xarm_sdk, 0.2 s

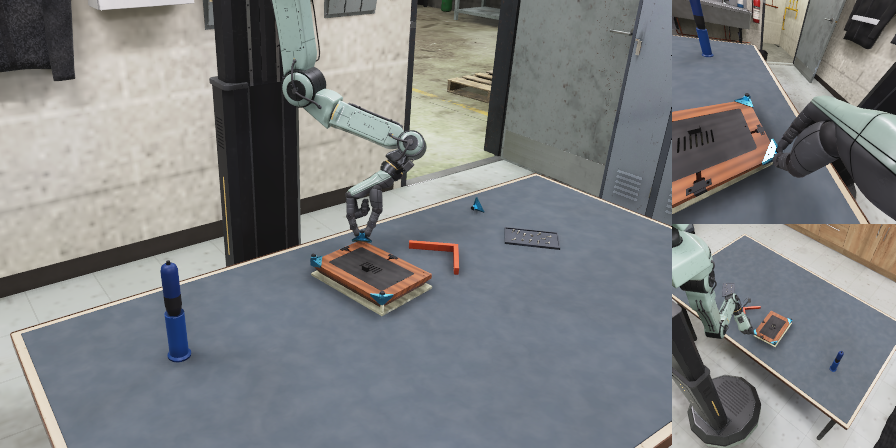R 396 29 64, 29 -24 -93, -63 -78 0, 0, tips 20 42 149, 21 70 150, 9 54 76, -13 52 68. Base. Camera 1615 -898 836, -74 51 -44, 56 83 1
arm.set_servo_cartesian([395.8, 29.1, 64.2, 179.9, -22.2, -38.8])
arm.set_gripper_position(2)
arm.move_thumb(19.5, 42.3, 148.6)
arm.move_index(21.5, 69.6, 150.0)
arm.move_middle(8.5, 53.8, 75.9)
arm.move_ring(-13.3, 52.1, 67.8)
base.move(0.0, 0.0, 0.0)

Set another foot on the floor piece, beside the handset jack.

arm.set_servo_cartesian([395.9, 28.7, 60.5, 180.0, -22.1, -38.9])
arm.set_gripper_position(0)
arm.move_thumb(21.0, 49.5, 146.5)
arm.move_index(22.4, 62.0, 147.4)
arm.move_middle(8.4, 53.4, 76.2)
arm.move_ring(-13.3, 52.2, 67.8)
base.move(-0.2, 0.0, 0.0)
